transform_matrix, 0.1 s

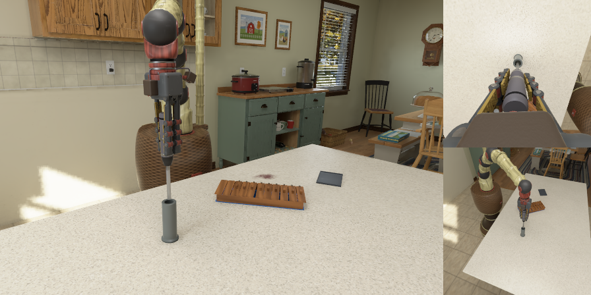R 653 -429 268, 2 2 -100, -100 -7 -2, 32. Base. Camera 1313 -823 474, -72 64 -27, 66 76 2
matrix: 0.067 -0.998 0.021 0.653 -0.998 -0.067 0.017 -0.429 -0.015 -0.022 -1.000 0.268; gripper: 0.032
base: 0.000 0.000 0.000

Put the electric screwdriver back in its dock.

matrix: 0.067 -0.997 0.022 0.653 -0.998 -0.067 0.010 -0.431 -0.008 -0.023 -1.000 0.241; gripper: 0.000
